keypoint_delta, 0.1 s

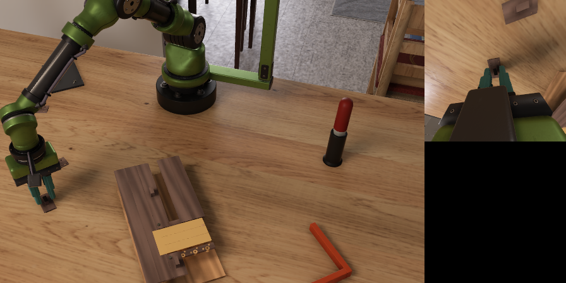R -370 826 722, 0 100 0, 84 0 54, 20. Camera 856, 0 68 74, 100 -1 0

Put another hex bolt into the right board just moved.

R497486515496500498504500502
